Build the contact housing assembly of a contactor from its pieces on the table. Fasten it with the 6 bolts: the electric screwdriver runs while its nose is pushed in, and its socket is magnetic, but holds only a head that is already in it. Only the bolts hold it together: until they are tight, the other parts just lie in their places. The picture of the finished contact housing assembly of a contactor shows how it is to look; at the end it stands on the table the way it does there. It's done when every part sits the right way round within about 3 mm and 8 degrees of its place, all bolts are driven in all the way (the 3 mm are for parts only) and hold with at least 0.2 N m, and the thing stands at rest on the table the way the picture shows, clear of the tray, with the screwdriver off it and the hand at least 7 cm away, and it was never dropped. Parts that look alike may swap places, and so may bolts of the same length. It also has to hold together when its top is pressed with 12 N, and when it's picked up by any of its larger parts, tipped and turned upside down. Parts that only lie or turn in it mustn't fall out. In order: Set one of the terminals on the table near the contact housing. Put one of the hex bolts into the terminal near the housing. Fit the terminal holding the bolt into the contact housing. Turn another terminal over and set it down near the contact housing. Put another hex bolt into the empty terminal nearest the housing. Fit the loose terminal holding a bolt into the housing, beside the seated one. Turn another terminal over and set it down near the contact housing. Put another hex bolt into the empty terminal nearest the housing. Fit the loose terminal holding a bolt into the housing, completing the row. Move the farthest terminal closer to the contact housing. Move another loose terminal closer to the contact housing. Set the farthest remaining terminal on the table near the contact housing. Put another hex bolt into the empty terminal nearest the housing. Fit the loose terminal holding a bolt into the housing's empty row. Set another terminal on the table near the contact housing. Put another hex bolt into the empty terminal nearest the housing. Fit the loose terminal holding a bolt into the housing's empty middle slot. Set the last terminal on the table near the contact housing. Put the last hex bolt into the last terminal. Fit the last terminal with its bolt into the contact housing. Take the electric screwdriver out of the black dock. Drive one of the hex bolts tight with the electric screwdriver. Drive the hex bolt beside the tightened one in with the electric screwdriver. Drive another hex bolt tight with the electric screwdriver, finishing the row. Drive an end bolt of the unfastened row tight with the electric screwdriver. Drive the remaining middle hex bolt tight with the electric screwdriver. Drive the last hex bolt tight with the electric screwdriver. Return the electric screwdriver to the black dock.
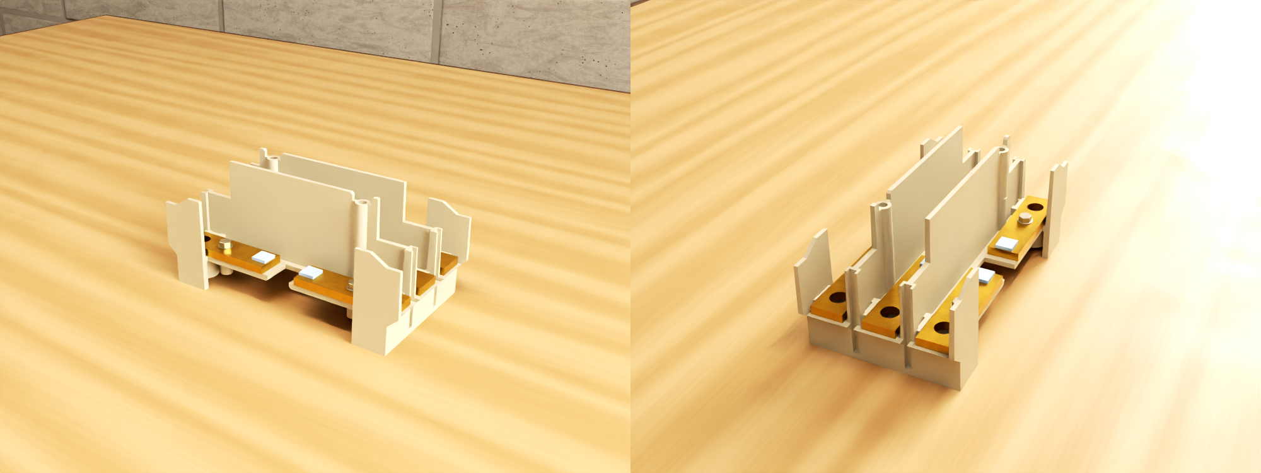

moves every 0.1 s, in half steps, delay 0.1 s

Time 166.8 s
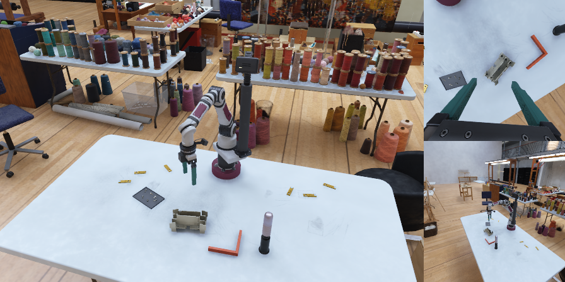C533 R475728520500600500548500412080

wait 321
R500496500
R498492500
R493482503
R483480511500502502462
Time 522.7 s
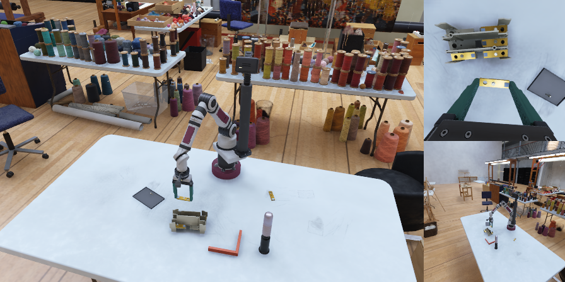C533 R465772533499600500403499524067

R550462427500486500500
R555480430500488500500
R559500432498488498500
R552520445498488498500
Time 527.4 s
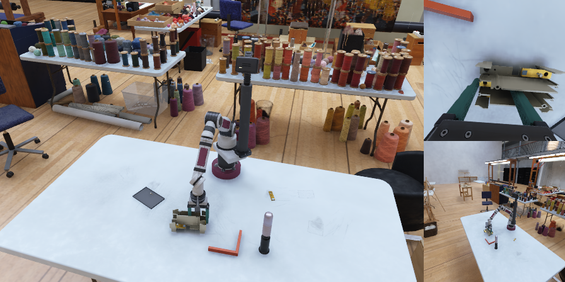C533 R484787510499600500400499509067

hold
hold
hold
hold
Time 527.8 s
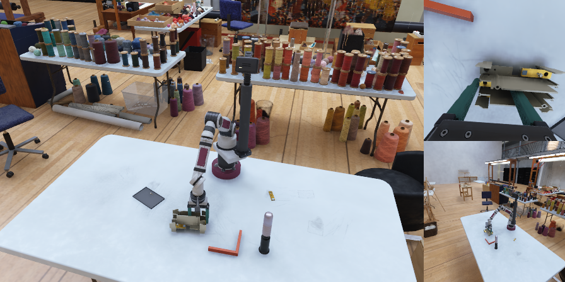C533 R484787510499600500400500509067

hold
hold
hold
hold
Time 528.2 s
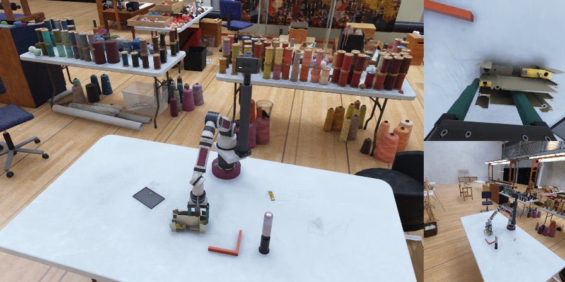C533 R484787510500600500400500509067

hold
hold
R500502500
R498502498
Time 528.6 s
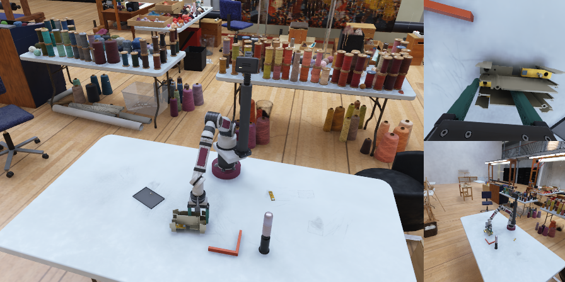C533 R484787510500600500400500509067

R498502498500498500500
hold
R500502500
R500502500
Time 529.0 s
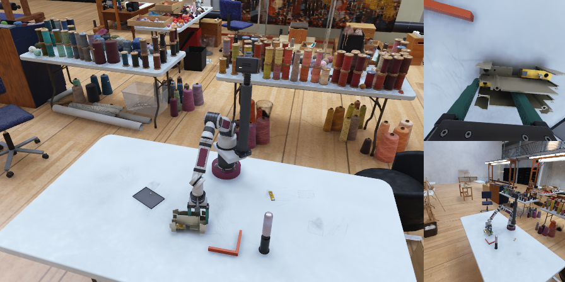C533 R483787510499600500400499508067

hold
R500502500
hold
hold
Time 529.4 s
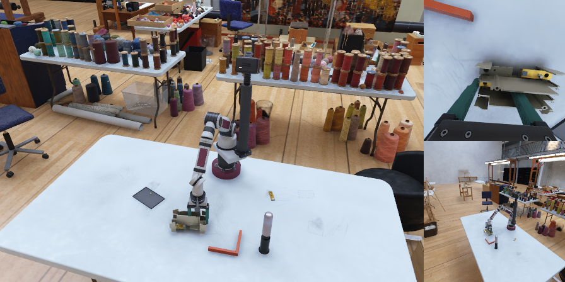C533 R483788510500600500400500508067

hold
hold
hold
hold
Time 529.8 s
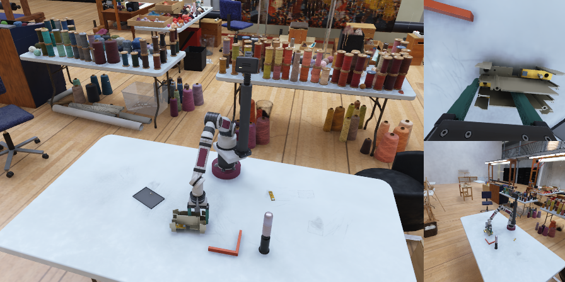C533 R483788510500600500400500508067

hold
hold
hold
hold
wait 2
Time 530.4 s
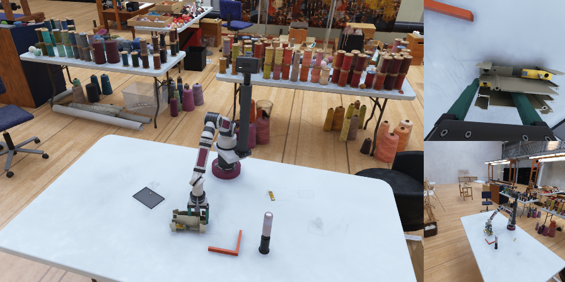C533 R483788510500600500400500508067

hold
hold
hold
hold
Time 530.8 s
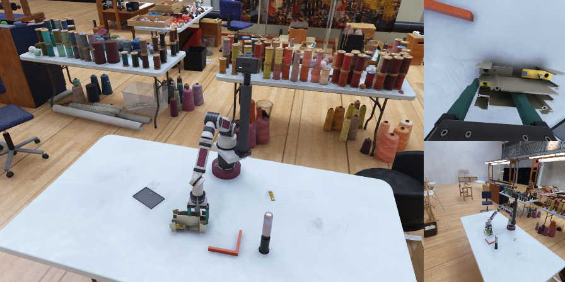C533 R483788510500600500400500508067

hold
hold
R500502500500500500500
hold
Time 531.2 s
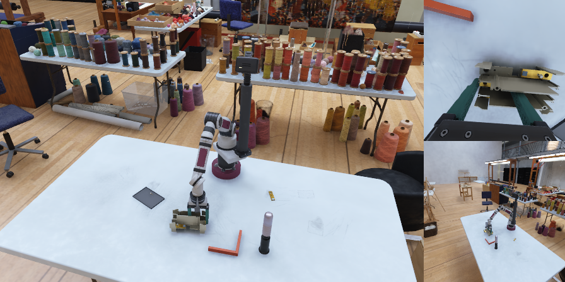C533 R483788510500600500400500508067

hold
hold
hold
hold
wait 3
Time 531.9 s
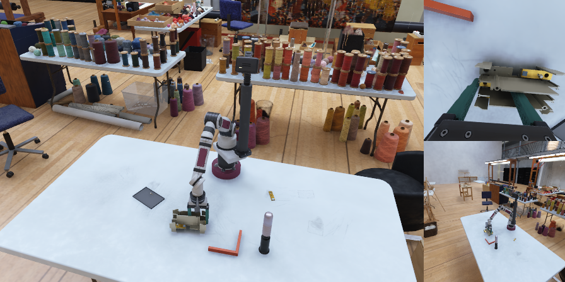C533 R483788510500600500400500508067

hold
hold
hold
hold
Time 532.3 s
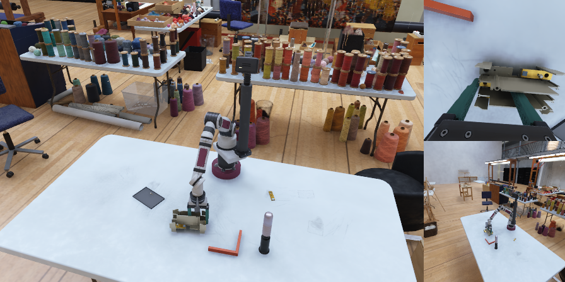C533 R483788510500600500400500508067

hold
hold
hold
hold
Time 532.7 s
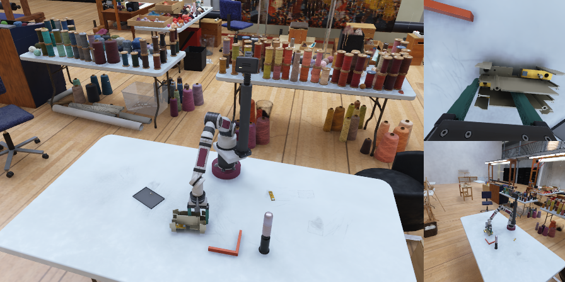C533 R483788510500600500400500508067

hold
hold
hold
hold
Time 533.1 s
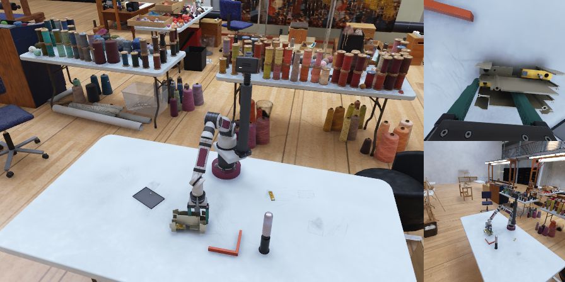C533 R483788510500600500400500508067

hold
hold
hold
hold
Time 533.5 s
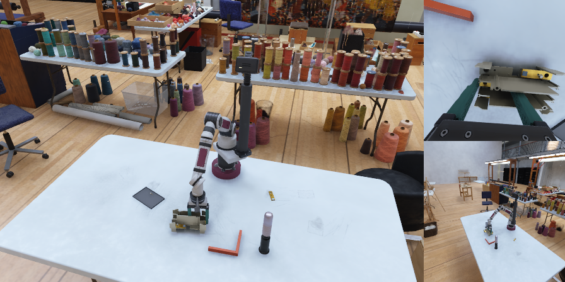C533 R483788510500600500400500508067

hold
hold
hold
hold
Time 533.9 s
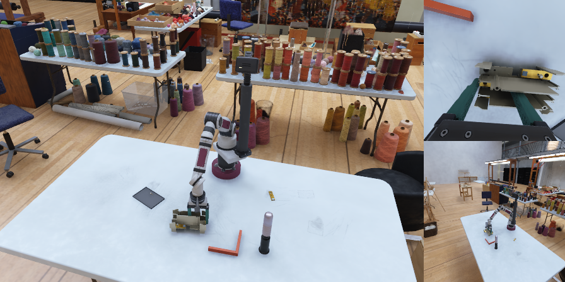C533 R483788510500600500400500508067

hold
hold
R500502500500500500514
R500502500500500500508
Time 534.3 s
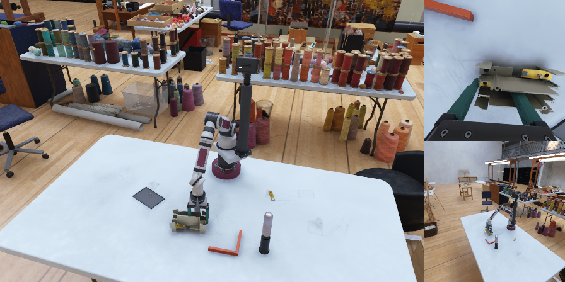C533 R483788510500600500400500508067

hold
hold
hold
hold
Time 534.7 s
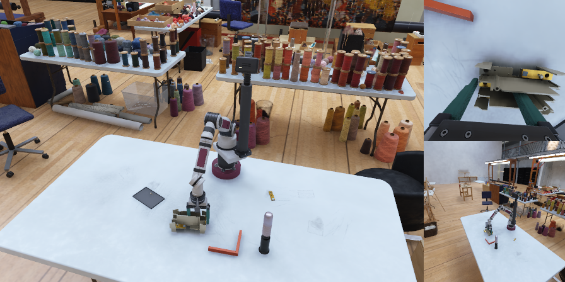C533 R483788510500600500400500508075

hold
R500496500
R500490500
R500476502
R500460502
R500444502
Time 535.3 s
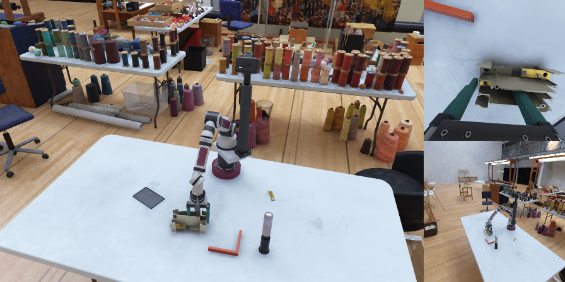C533 R483786510500600500400500508075

R502436502502500498505
R507434506503494496500
R518436512506488491500
R542446525508472479500
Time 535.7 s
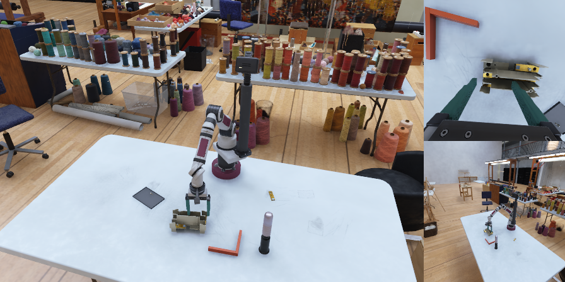C533 R484773511501600500400501506080

R568456538511454466500
R590468551512440453500
R604478558507434444500
R608486561500436439500
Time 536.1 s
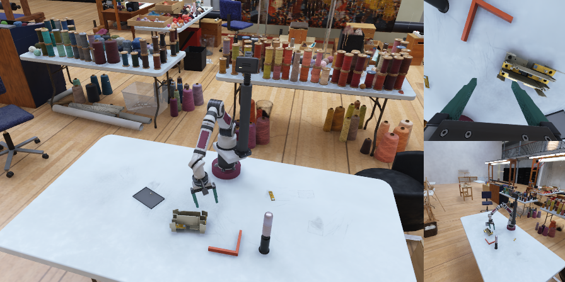C533 R497764518520598509405521479080

R607492563496440438500
R607498563490446439500
R610502561484452439500
R608508559478458440500
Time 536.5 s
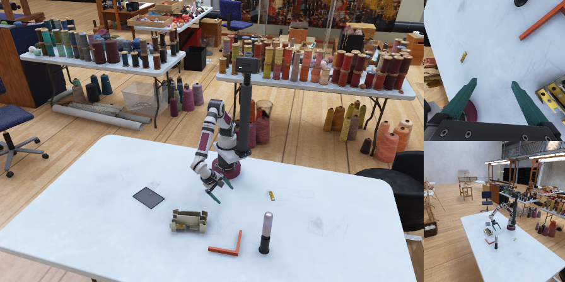C533 R519761531550583522438553442080

R606512559473464443500
R603518556468472448500
R601520554465478452500
R597526553461482459500
